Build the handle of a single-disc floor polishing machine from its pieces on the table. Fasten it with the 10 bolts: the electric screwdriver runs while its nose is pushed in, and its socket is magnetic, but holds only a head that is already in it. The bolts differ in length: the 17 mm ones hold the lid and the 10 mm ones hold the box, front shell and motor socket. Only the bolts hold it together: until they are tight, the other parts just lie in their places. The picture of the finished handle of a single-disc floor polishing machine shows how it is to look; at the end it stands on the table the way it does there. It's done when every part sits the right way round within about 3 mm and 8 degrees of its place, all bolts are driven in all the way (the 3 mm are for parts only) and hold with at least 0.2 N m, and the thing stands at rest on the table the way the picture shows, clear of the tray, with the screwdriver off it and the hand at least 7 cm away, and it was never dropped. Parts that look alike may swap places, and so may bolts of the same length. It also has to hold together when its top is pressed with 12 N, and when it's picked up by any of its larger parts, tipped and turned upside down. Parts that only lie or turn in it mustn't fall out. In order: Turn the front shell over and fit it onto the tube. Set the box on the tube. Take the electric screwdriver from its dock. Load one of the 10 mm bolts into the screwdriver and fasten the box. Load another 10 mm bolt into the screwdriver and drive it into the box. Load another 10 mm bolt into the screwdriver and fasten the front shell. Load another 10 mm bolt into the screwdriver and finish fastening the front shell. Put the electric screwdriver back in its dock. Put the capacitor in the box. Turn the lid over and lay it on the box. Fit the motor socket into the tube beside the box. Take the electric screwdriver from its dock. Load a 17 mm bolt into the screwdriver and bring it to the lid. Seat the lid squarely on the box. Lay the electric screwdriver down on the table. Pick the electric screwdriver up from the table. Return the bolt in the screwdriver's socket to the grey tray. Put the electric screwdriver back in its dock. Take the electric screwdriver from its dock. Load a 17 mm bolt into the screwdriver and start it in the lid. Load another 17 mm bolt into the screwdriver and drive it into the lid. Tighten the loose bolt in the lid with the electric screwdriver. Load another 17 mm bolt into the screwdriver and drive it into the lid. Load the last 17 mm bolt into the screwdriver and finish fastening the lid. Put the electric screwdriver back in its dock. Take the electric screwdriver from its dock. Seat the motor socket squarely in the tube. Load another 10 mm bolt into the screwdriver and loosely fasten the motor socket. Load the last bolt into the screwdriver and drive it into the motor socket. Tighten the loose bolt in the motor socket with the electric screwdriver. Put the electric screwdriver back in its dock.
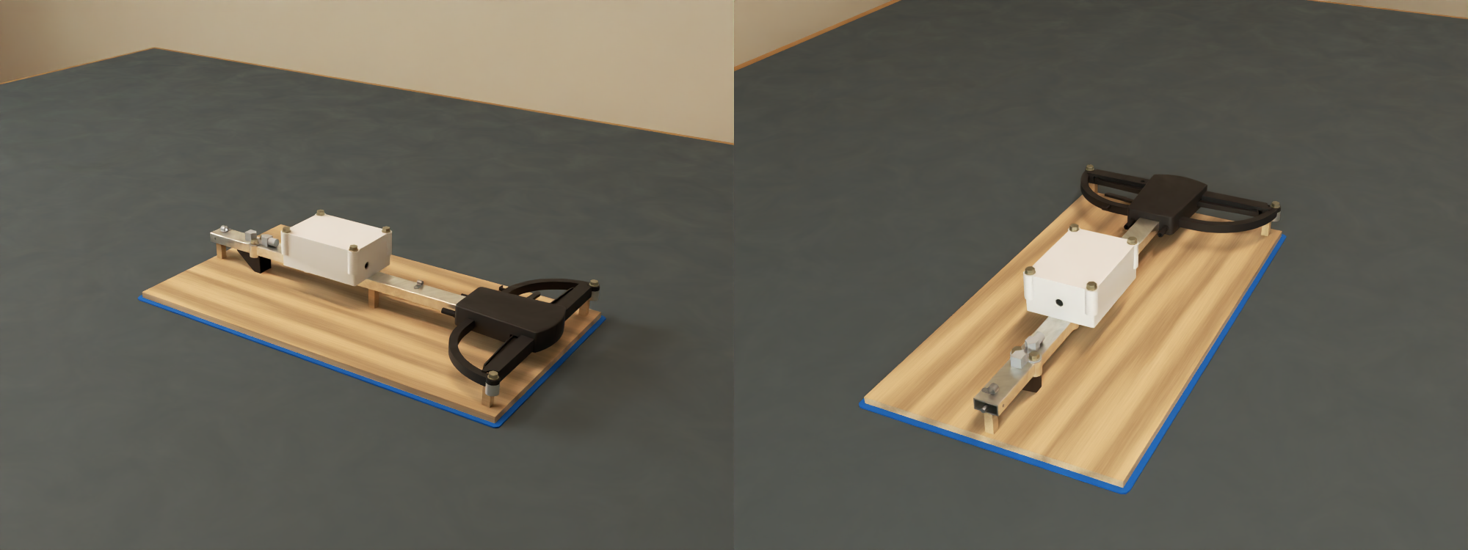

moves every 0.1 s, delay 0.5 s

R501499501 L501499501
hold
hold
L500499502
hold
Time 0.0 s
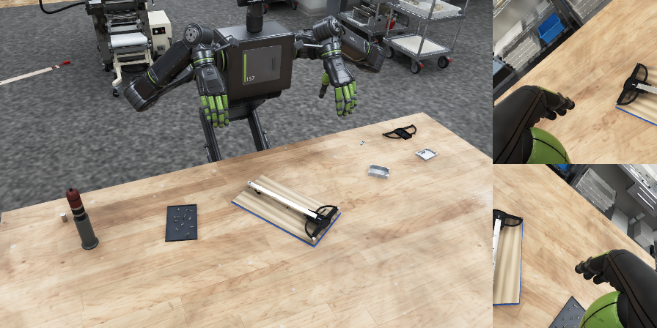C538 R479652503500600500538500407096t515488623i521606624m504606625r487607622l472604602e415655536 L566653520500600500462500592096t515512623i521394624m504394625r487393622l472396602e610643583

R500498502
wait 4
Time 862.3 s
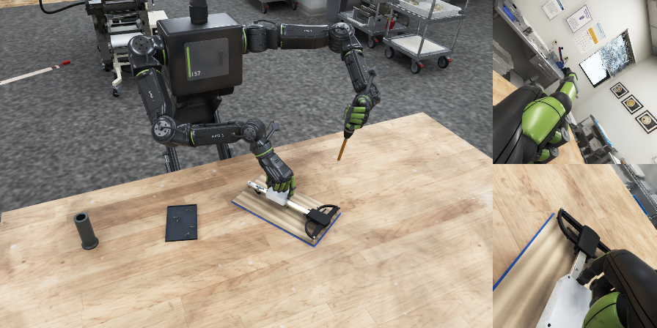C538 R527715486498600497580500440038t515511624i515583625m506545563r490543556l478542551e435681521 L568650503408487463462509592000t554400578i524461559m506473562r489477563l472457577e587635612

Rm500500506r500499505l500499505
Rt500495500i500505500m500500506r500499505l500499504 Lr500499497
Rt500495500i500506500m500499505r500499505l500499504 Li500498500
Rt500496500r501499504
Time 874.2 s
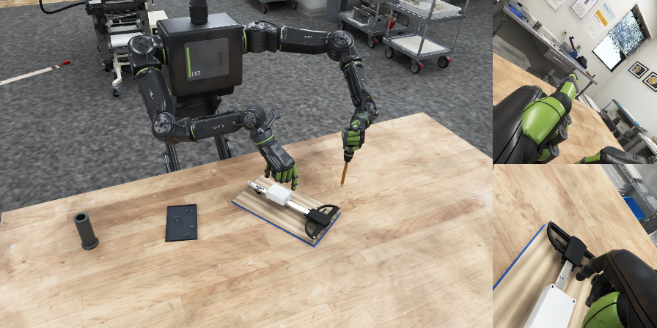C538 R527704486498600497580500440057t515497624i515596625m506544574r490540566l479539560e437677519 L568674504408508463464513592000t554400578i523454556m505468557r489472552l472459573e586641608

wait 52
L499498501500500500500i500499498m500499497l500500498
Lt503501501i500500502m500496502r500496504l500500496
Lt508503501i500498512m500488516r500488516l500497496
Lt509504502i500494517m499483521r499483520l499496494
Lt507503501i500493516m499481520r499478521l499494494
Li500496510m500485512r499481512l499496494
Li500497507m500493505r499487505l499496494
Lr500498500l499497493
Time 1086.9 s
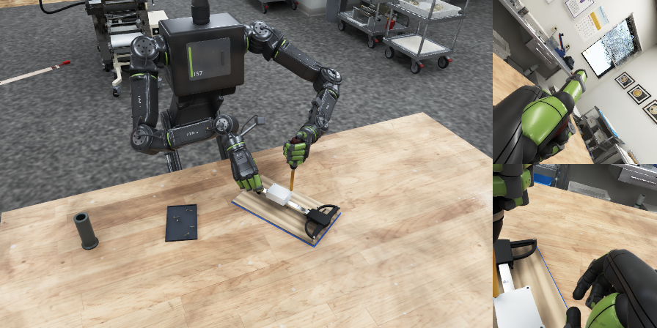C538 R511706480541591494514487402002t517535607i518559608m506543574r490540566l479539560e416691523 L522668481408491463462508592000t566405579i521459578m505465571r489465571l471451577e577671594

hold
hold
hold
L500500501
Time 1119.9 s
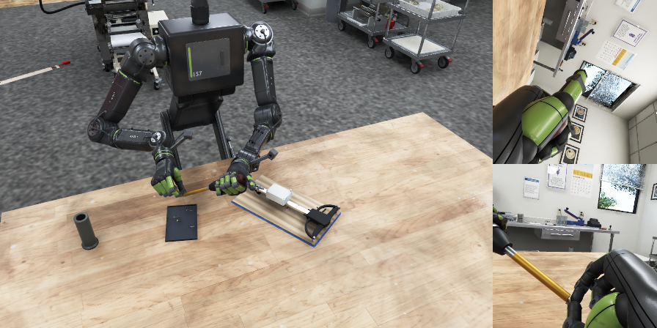C538 R453703464550565443477446419000t518540606i519553607m507545563r490543556l478542551e370701551 L486666450457424451483454587000t566405579i521459577m505466570r489466569l471452577e521694568

hold
hold
hold
hold
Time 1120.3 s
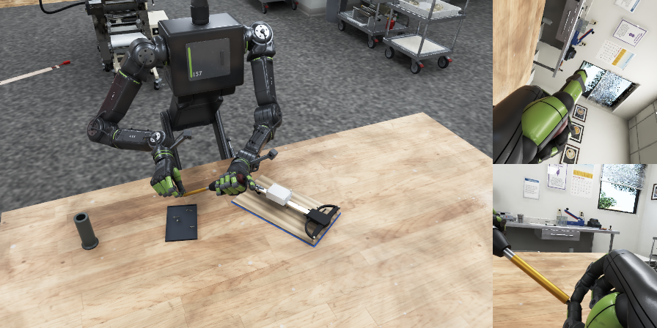C538 R452702463550565443477446419000t518540606i519553607m507545563r490543556l478542551e370700550 L486666450457424451483454587000t566405579i521459577m505466570r489466569l471452577e521694567

R500499500
R500499500505498499500
R500498500513495497500i501496498e488483484
R501498501517494495500
R501498501518494495500
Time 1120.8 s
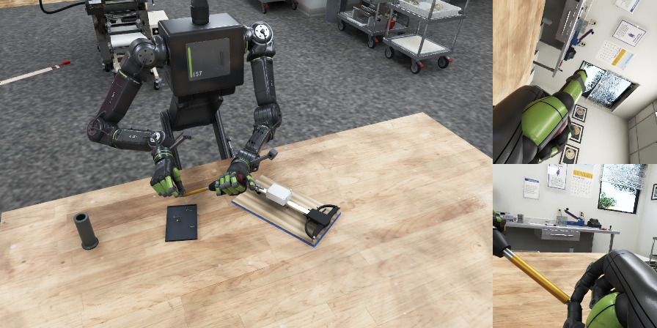C538 R452702463550565443477446419000t518540606i519552607m507545563r490543556l478542551e370700550 L486666450457424451483454587000t566405579i521459577m505466570r489466569l471452577e521695568

R501498501518493495500i500496498
R501498500518493496500e490475482
R501498501513495497500
R501498501
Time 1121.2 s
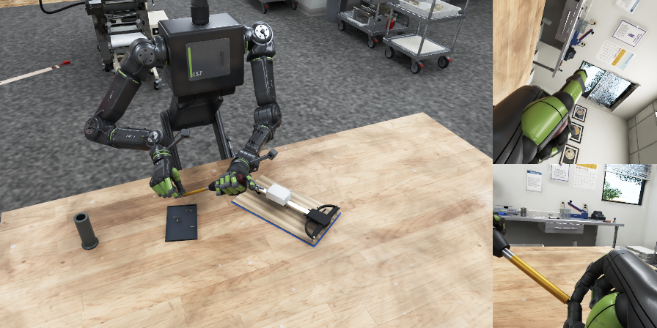C538 R452702463555569453479457412000t518540606i520552607m507545563r490543556l478542551e366695545 L486666450457424451483454587000t566405579i521459577m505466570r489466569l471452577e520695568

Rt502507496
hold
hold
R501499501503498500500
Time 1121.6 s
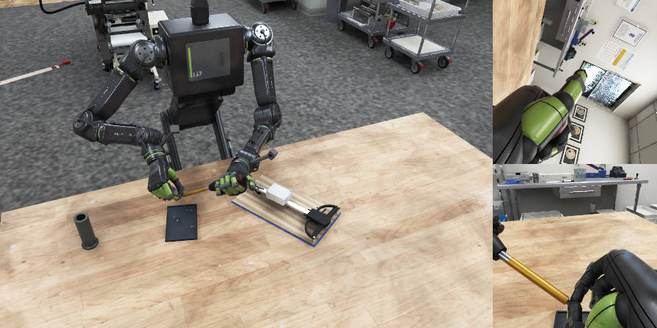C538 R453703464563575479486484402000t518540606i519552607m507545563r490543556l478542551e362686539 L486666450457424451483454587000t566405579i521460577m505466570r489466569l471452577e521695568

R501499501510494498500
R501499500515492497500
R500499500516491496500
R501499500516491496500
R501499500516491496500
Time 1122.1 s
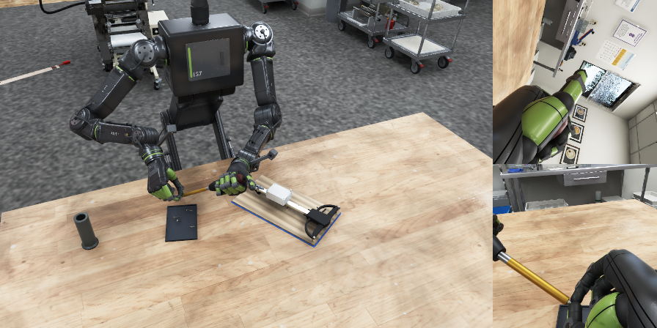C538 R453703464564575482487487402000t518540606i519552607m507545563r490543556l478542551e362685538 L486666450457424451483454587000t566405579i521460577m505466570r489466569l471452577e521695568

R501498501513492497500
R501498502507495498500
Lr500499496
hold
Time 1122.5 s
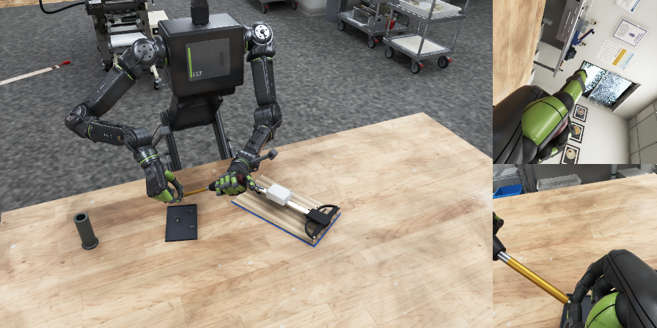C538 R453703465568573504498507400000t518540606i519552607m507545563r490543556l478542551e361679534 L486667450457424451483454587000t566405579i521460577m505466570r489466569l471452577e521695568

hold
hold
R500499502
R499500503
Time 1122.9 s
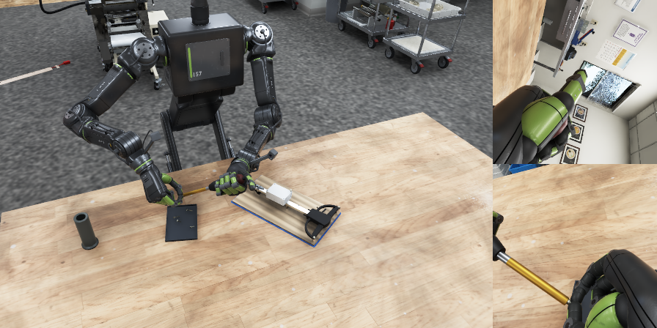C538 R453703465570569521508522403000t518540606i519552607m507545563r490543556l478542551e362677531 L486666450457424451484453587000t566405579i521460577m505466570r489466569l471452577e521695568

R497501503
R496501503 Li500500496l500501498
hold
Lm500499495
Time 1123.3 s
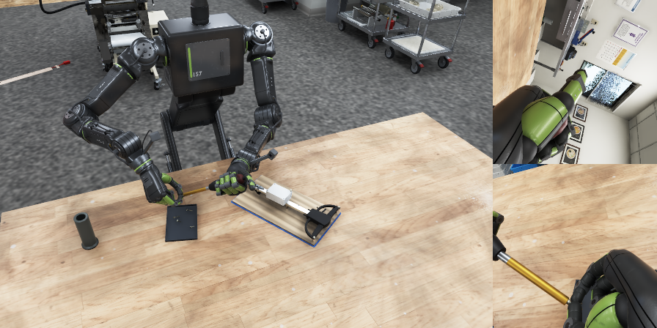C538 R453703465570569521508522403000t518540606i519552607m507545563r490543556l478542551e362677531 L486666450457424451484453587000t566405579i521460577m505466570r489467569l471452577e521695568

Lr500499496
hold
hold
hold
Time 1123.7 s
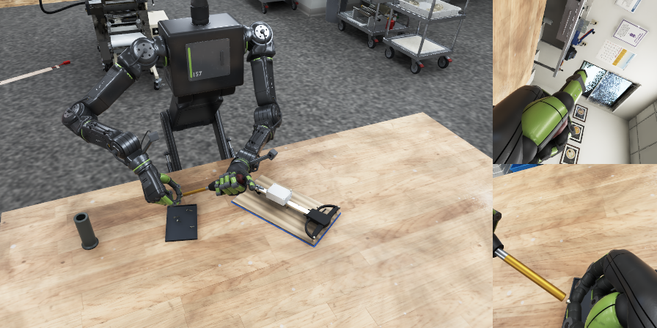C538 R452704466570569521508522403000t519540606i519552607m507545563r490543556l478542551e361677532 L486667450457424451484453587000t566405579i521460577m505466570r489467569l471453576e521695568

hold
Ri500497499
hold
Rt501507495
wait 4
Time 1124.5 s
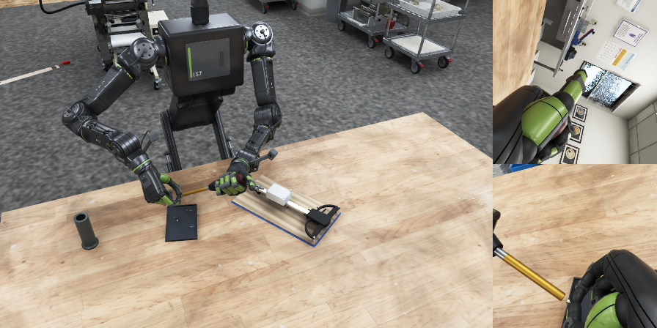C538 R452704466570569521508522403000t519541606i519553607m507545563r490543556l478542551e361677532 L486666450457424451484453587000t566405579i521460577m505466570r489467569l471453576e521695568

R501499502498501501500
R501499502494502501500
R500498503488504502500
R499498504482506503500
R500498505478507504500
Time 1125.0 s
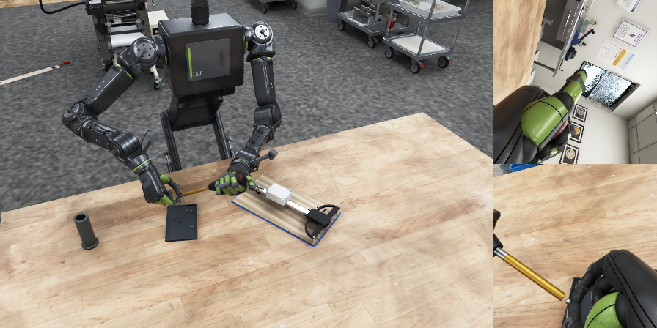C538 R452704466570569521508522403000t519541606i519553607m507545563r490543556l478542551e361677532 L486666450457424451484453587000t566405579i521460577m505466570r489467569l471453576e521695568

R501498504478508504500
R502498503478510504500
R502499502478511505500
R502499502479512505500
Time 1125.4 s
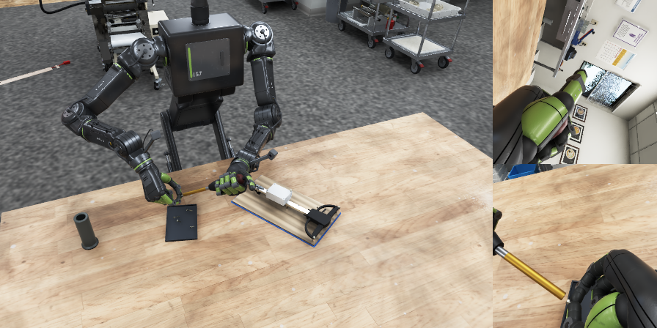C538 R451704466569572509503510401000t519541606i519553607m507545563r490543556l478542551e358678536 L486666450457424451484453587000t566405579i521460577m505466570r489467569l471453576e521695568

R501499502479512505500
R501499502481511504500e520529521
R501500502486508503500i501496498
R501500501491505502500
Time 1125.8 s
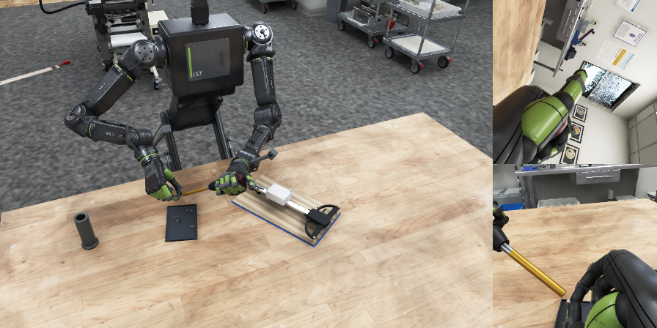C538 R452704466562574473489473404000t519541606i519553607m507545563r490543556l478542551e360688543 L486666450457424451484453587000t566405579i521460577m505466570r489467569l471453576e521695568

hold
hold
hold
hold
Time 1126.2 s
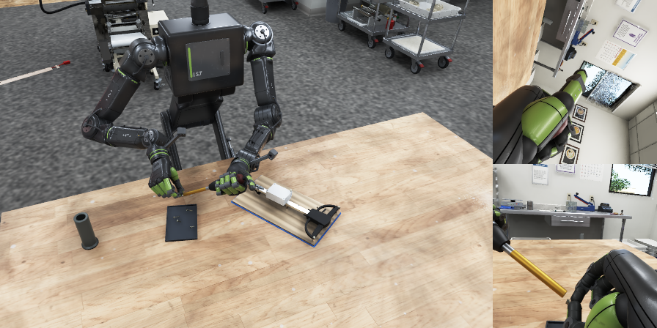C538 R451704465552566446478449417000t519541606i519553607m507545563r490543556l478542551e368700552 L486666450457424451484453587000t566405579i521460577m505466570r489467569l471453576e521695568

hold
hold
hold
hold
hold
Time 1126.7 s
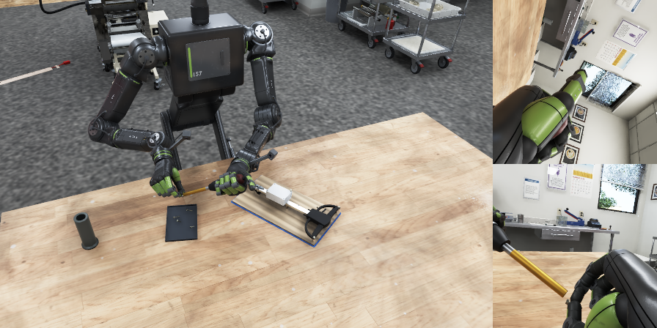C538 R451704465550565443477446419000t519541606i519553607m507545563r490543556l478542551e369702553 L486666450457424451484453587000t566405579i521460577m505466570r489467569l471453576e521695568

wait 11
R501497500
R503496499500500501500
R504496499
R503497499
R502498500
hold
R501498501
R501497500
R500497499
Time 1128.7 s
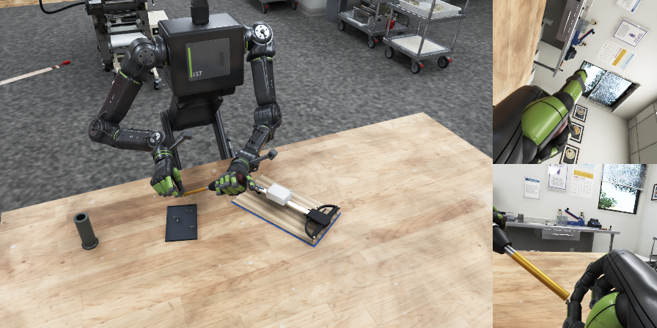C538 R452703464550565443477446419000t519541606i519553607m507545563r490543556l478542551e370702552 L486666450457424451484453587000t566405579i521460577m505466570r489467569l471453576e521695568

R500497499
R500497499
hold
hold
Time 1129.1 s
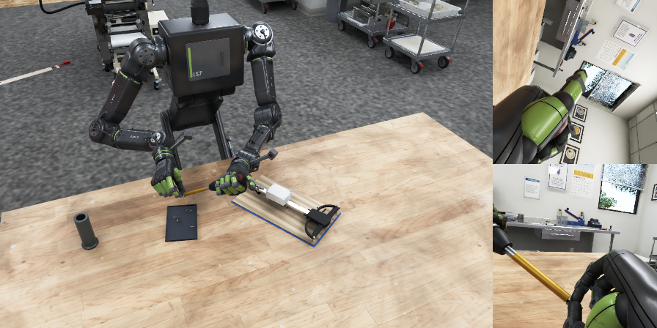C538 R453703464550565443477446419000t518541606i519553607m507545563r490543556l478542551e371702551 L486666450457424451483454587000t566405579i521460577m505466570r489467569l471453576e521695568

Lr500499496
hold
hold
R500500502
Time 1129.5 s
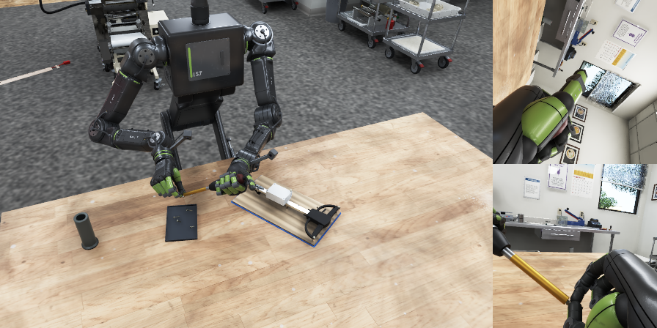C538 R452702463550565443477446419000t518541606i519553607m507545563r490543556l478542551e371701551 L486666450457424451483454587000t566405579i521460577m505466570r489467569l471453576e521695568

R499501503t500504499i501494497 Lm500499495
R500501505
R501498501
Rt500505498
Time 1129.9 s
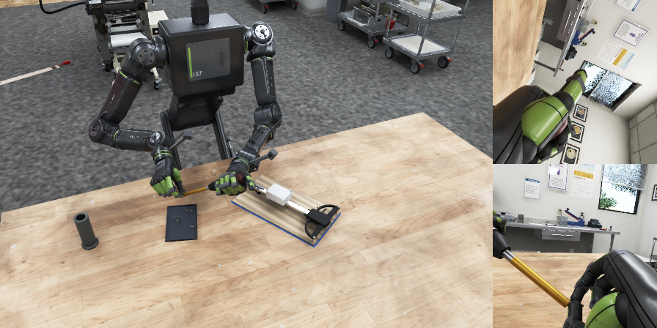C538 R452702463550565443477446419000t519542604i519553608m507545563r490543556l478542551e371701551 L486667450457424451484453587000t566405579i521460577m505466569r489467569l471453576e521695568

hold
hold
Rt500505497i500494496
hold
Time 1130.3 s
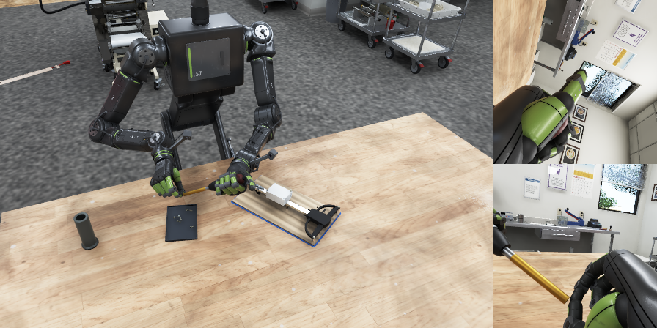C538 R452703464550565443477446419000t518542605i520552608m507545563r490543556l478542551e371702551 L486667450457424451484453587000t566405579i521460577m505466569r489467569l471453576e521695568

hold
hold
hold
hold
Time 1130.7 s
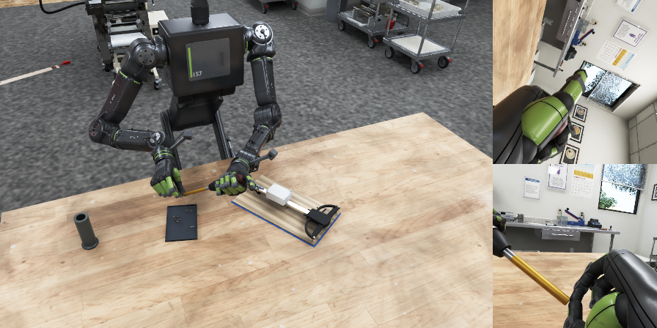C538 R452702463550565443477446419000t518543606i519552608m507545563r490543556l478542551e371702551 L486666450457424451484453587000t566405579i521460577m505466569r489467569l471453576e521695568

hold
R498500502t500504498i501496497m500500501r500499501l500500501
R495502503t500499500i500501499m500498504r500499502l501499503
R492503504t500494501i500505500m500498506r500498505l501498507
R492503504t500493501i499506500m499499509r500498508l500498505
R494502503
Rm500501504r500499505l500500502
Rm500501502r500500502
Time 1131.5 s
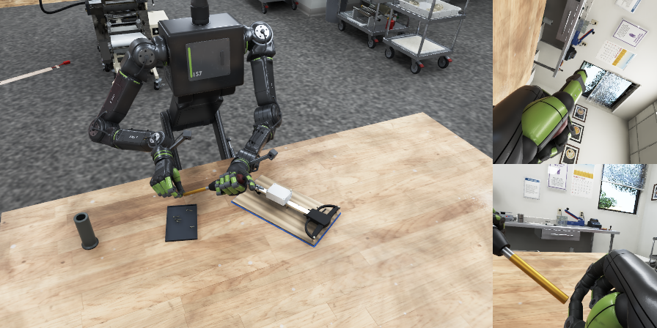C538 R451703464550565443477446419000t518543605i519552608m507544564r490542557l478541552e370701552 L486666450457424451484453587000t566405579i521460577m505466569r489467569l471453576e521695568

hold
Rm500500501l500500501
hold
hold
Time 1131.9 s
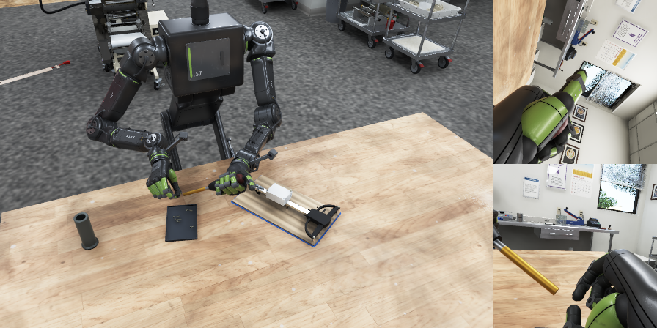C538 R449705464550565443477446419000t518536606i518558608m506543573r490540565l478539557e367701554 L486666450457424451484453587000t566405579i521460577m505466569r489467569l471453576e521695568

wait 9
R499499501 L501497501
R497500502 L504496502501500500500
R495501502501499501500 L509494503501499498500
R495501502502498504500 L513492506501497495500
R495499501504497508500 L514490509501496492500
R497497500506496511500 L514490514501495490500
R499495499507494513500t500499500i500501500 L514491516501494488500
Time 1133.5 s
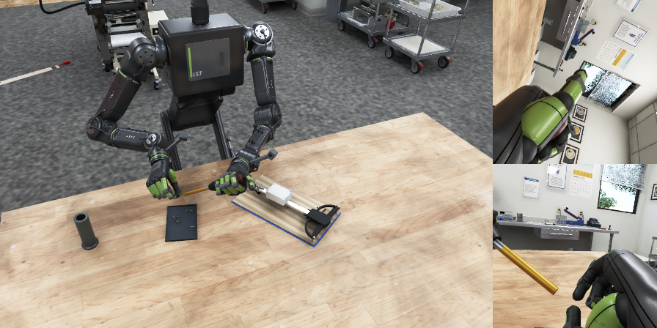C538 R448705464550565443477446419000t518536606i518558608m506543574r490540566l478540559e367701554 L487666450457424451484453587000t566405579i521460577m505466569r489467569l471453576e521695568

R499495499508493514500 L515491517501494486500
R499494499509494514500 L515490517501494486500
R499494499509493513500 L515491517500494486500
R499495499509493513500 L514491517500494486500
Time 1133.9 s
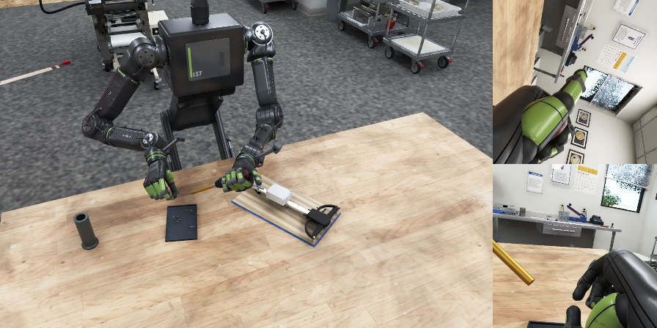C538 R446706465546571447484448416000t518536606i518558608m506543574r490540566l478540559e363695550 L491664453453429448476454585000t566405579i521460577m505466569r489467569l471453576e522699572

R499495499509493513500 L514491516500495486500
R500495500510492513500 L514490516500496486500
R500495499510492512500 L514491517500496486500e519502509
R500495498510492512500 L513490517499496485500
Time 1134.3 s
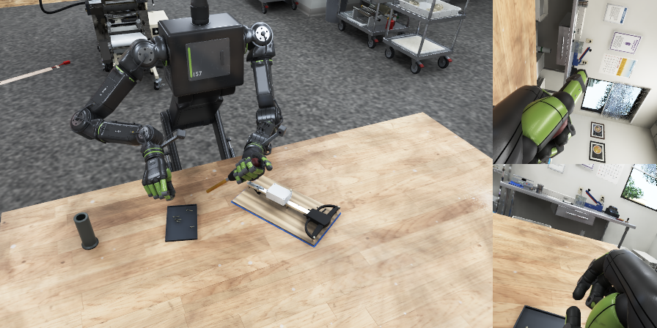C538 R445705464535585461502457410002t518535606i518559608m506543574r490540566l478540559e360685540 L497661459445440442459459581000t566405579i521460577m505466569r489467569l471453576e522704579

R500495498511492512500 L513490518499497485500
R500496499511492511500 L513490518499498485500
R500497500509493509500 L514491517499498485500
R500500500507494507500 L514490516499498485500
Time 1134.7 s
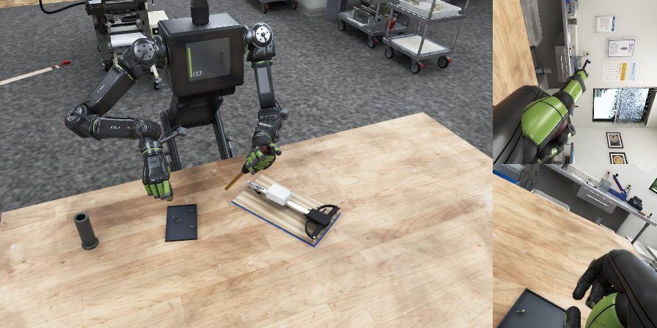C538 R444703464519596478521474406002t518535606i518559608m506543574r490540566l478540559e362678532 L504658467437455437444470577000t566405579i521460577m505466569r489467568l471453576e527706584

R499504499505496505500 L514490516499498485500
R500506500503498503500 L514490516499499485500e526492509
R500506501 L513491515499499486500
R500503501 L511492513499499488500
